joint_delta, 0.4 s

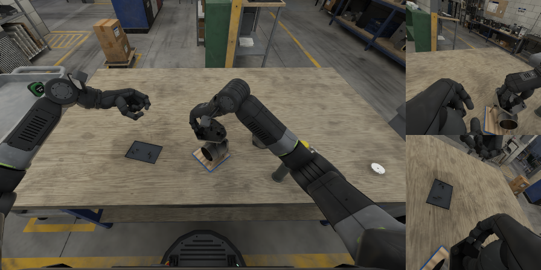R joints 50 16 -46 98 48 -83 3, 483 7 939, -1 -3 -100, 61 79 -3, 18, tips 15 30 125, 24 64 125, 6 63 125, -10 43 56, -22 42 51. L joints 41 51 -28 95 101 -65 18, 484 192 1024, -27 -72 -64, -94 34 0, 6, tips 18 -32 106, 18 -63 107, 6 -43 74, -10 -40 66, -21 -39 60. Torso joints 324. Base. Head 0 50. Camera 79 2 1410, 63 0 -78, 0 -100 0

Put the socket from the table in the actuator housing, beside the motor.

R500500500499500500500506t500496499i500504500m500503500r500500500l501499500 L500500500500500500500501t500500500i500500500m500500500r500500500l500500500 B500500500
